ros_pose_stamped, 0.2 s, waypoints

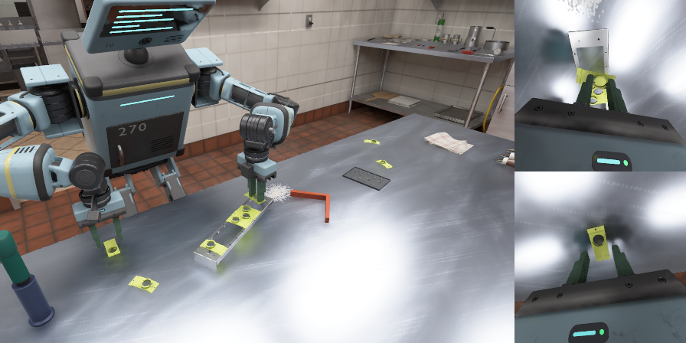R 401 -238 36, 0 0 -100, -4 -100 0, 42. L 543 151 97, 0 0 -100, 99 12 0, 25. Base. Camera 1145 -293 601, -70 52 -49, 60 80 0
right_pose: {position: {x: 0.4011, y: -0.2376, z: 0.0357}, orientation: {x: 1.000, y: -0.018, z: 0.000, w: 0.001}}
right_gripper: {position: 0.0419}
left_pose: {position: {x: 0.5426, y: 0.1511, z: 0.0966}, orientation: {x: -0.664, y: -0.747, z: 0.000, w: 0.001}}
left_gripper: {position: 0.0250}
base: {forward: 0.0000, left: 0.0000, turn_left: 0.000}

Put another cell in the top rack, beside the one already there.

right_pose: {position: {x: 0.4010, y: -0.2377, z: 0.0359}, orientation: {x: 1.000, y: -0.018, z: 0.001, w: 0.000}}
left_pose: {position: {x: 0.5607, y: 0.1030, z: 0.1006}, orientation: {x: -0.611, y: -0.792, z: -0.003, w: -0.002}}
left_gripper: {position: 0.0197}
